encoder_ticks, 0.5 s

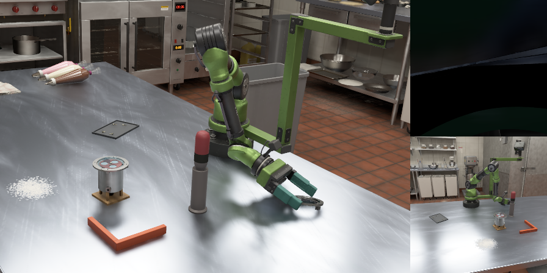R joints -33 50 25 138 110 66 -34, 64 403 24, -31 88 -36, -94 -33 1, 85. Camera 1037 1230 657, -57 -74 -36, -81 59 6
1678,2615,2329,3620,3302,2803,1660,85

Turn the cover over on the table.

1675,2617,2327,3618,3309,2805,1649,71
